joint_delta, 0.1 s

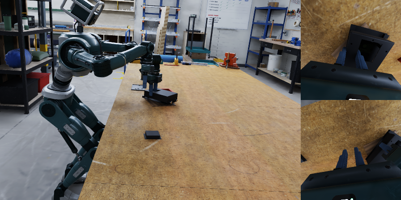R joints 85 57 -71 106 -89 105 -130, 439 -271 142, 0 0 -100, 0 100 0, 22. L joints 91 -13 -96 52 -85 86 -155, 494 -124 57, 1 0 -100, 64 77 1, 28. Torso joints 267. Base. Camera 416 -1718 511, 4 95 -30, 100 -2 6

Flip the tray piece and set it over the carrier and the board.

R500500500501500500500500 L496499498499498497497472 B500500500
